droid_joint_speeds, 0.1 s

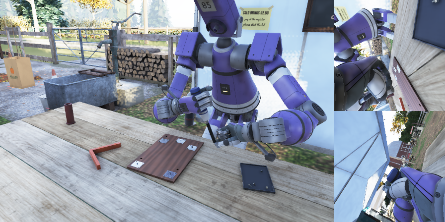R joints 62 5 -31 89 121 -49 22, 477 131 289, -55 73 40, 82 57 9, 0, tips 35 64 103, 20 38 68, 6 37 67, -9 34 61. L joints 66 44 -29 87 117 -92 -156, 487 142 97, 38 -80 -47, 92 38 8, 0, tips 19 -41 106, 20 -53 108, 7 -45 63, -10 -43 56. Torso joints 354. Base. Camera 1186 430 498, -77 -54 -35, -58 82 0

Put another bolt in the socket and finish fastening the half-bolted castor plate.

[0.00, 0.00, 0.00, 0.00, 0.00, 0.00, 0.00, 1.00, 0.000, 0.000, 0.000, 0.000, 0.000, 0.000, 0.000, 0.000, 0.000, 0.000, 0.000, 0.000, 0.04, -0.01, 0.00, 0.01, 0.00, -0.01, 0.04, 1.00, 0.000, 0.000, 0.000, 0.000, 0.000, 0.000, 0.000, 0.000, 0.000, 0.000, 0.000, 0.000, 0.000, 0.000, 0.000, 0.00]
